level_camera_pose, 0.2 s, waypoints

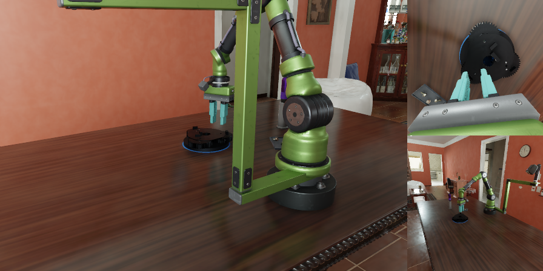R 50 323 1098, -2 100 -1, -89 -1 46, 28. Camera 1175, 0 33 94, 100 0 0
R513581524498600499411499546028

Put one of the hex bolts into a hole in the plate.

R526581523497600499444499583032
